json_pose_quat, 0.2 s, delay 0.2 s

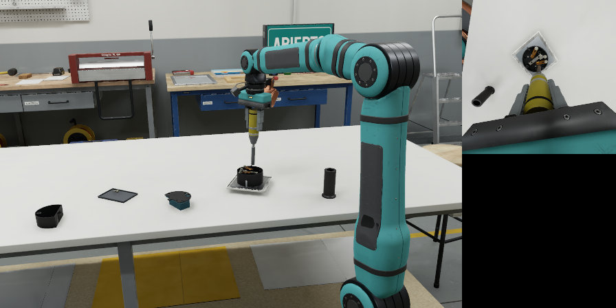R 618 201 223, 3 2 -100, 77 64 4, 36. Camera -814 508 607, 94 -15 -32, -16 -99 -2
{"arm": {"position": [0.618, 0.201, 0.223], "rotation": [0.009, 0.424, 0.906, 0.016], "gripper": 0.036}}

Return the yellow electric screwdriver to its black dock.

{"arm": {"position": [0.556, 0.109, 0.250], "rotation": [0.002, 0.423, 0.906, 0.000], "gripper": 0.026}}
